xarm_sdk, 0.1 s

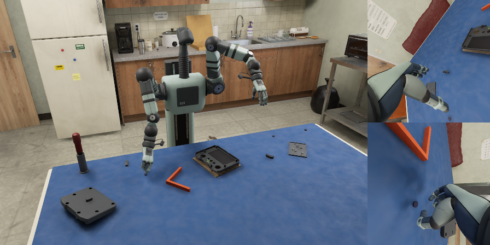R 532 -353 793, -4 -41 -91, 100 -1 -4, 18, tips 14 19 91, 14 61 91, 6 37 62, -8 34 55. L 412 330 1036, 0 0 -100, -100 0 0, 81, tips 13 10 103, 18 -89 104, 3 -89 105, -11 -90 102. Base. Camera 1677 -441 1615, -87 23 -44, 27 96 -3
right.set_servo_cartesian([531.7, -353.3, 792.7, -177.8, 24.3, 90.5])
right.set_gripper_position(185)
right.move_thumb(13.7, 18.5, 90.5)
right.move_index(13.9, 60.6, 91.4)
right.move_middle(5.6, 36.8, 61.9)
right.move_ring(-8.4, 33.9, 55.1)
left.set_servo_cartesian([412.3, 329.8, 1036.3, 179.8, -0.1, -90.0])
left.set_gripper_position(850)
left.move_thumb(12.6, 10.3, 103.3)
left.move_index(17.7, -89.0, 104.3)
left.move_middle(3.4, -89.5, 105.3)
left.move_ring(-10.6, -90.1, 102.1)
base.move(0.0, 0.0, 0.0)

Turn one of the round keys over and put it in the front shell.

right.set_servo_cartesian([532.0, -354.5, 791.3, -179.8, 15.2, 89.8])
right.set_gripper_position(187)
right.move_thumb(14.2, 18.2, 91.0)
right.move_index(13.9, 60.7, 91.4)
right.move_middle(5.6, 36.8, 62.0)
right.move_ring(-8.4, 33.9, 55.2)
left.set_servo_cartesian([411.9, 329.3, 1036.6, 179.8, 0.0, -90.0])
